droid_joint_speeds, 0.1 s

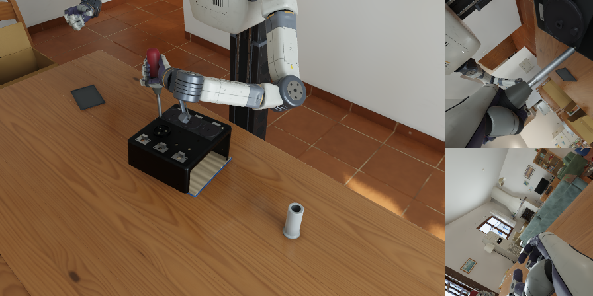R joints 12 97 -53 110 51 54 118, 441 -332 1070, 15 97 17, 99 -15 0, 3, tips 17 34 107, 18 60 108, 7 43 74, -10 40 66, -21 39 59. L joints 34 34 -25 96 119 -77 -159, 531 77 1035, 50 -86 -9, 86 48 16, 0, tips 37 -65 102, 20 -35 72, 5 -33 72, -9 -28 68, -21 -28 65. Torso joints 704. Base. Camera 1078 919 1611, -55 -50 -66, -67 74 0

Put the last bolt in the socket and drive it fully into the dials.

[0.00, 0.00, 0.00, 0.00, 0.00, 0.00, 0.00, 0.97, 0.000, 0.000, 0.000, 0.000, 0.000, 0.000, 0.000, 0.000, 0.000, 0.000, 0.000, 0.000, 0.000, 0.000, 0.000, 0.03, -0.03, -0.01, -0.04, -0.01, 0.00, 0.00, 1.00, 0.000, 0.000, 0.000, 0.000, 0.000, 0.000, 0.000, 0.000, 0.000, 0.000, 0.000, 0.000, 0.000, 0.000, 0.000, 0.000, 0.000, 0.000, 0.00]
